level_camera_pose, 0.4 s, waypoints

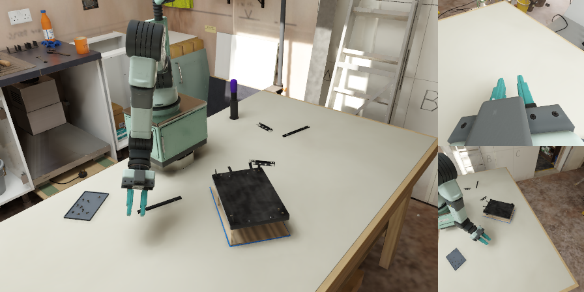R -267 720 883, -1 62 -79, -95 -25 -18, 28. Camera 838, -2 50 87, 100 3 0
R433680471499562421405475482028

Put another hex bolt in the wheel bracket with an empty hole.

R420682476498552414408532522028
